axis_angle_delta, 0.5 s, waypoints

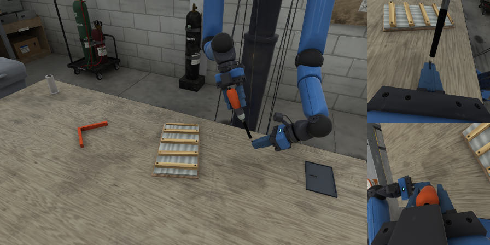R 497 43 227, 36 44 -82, 1 -88 -47, 39. L 499 141 80, 0 -77 -63, -100 0 0, 2. Base. Camera 1239 183 665, -74 -35 -58, -43 90 1

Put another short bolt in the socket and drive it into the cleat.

right position: 0.0 0.9 -1.3; rotation: 0.98 -0.09 0.18 0.2; gripper: 0.1
left position: -0.1 0.0 0.1; gripper: 0.0
base: 0.0 0.0 0.0
